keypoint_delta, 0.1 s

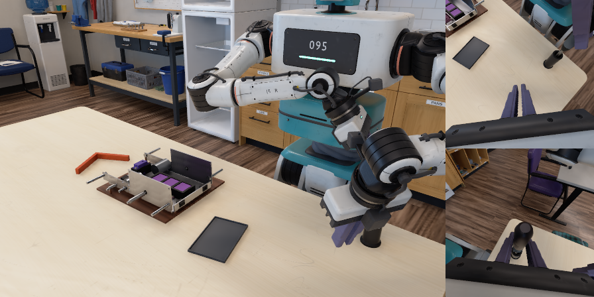R 366 398 697, 58 76 -28, -44 0 -90, 30. L 225 450 559, -1 90 44, 97 -11 24, 9. Base. Camera 577, 0 42 91, 100 1 0

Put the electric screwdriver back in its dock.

R500502500487500473513500527 L500500500504499501496500499 B500500500
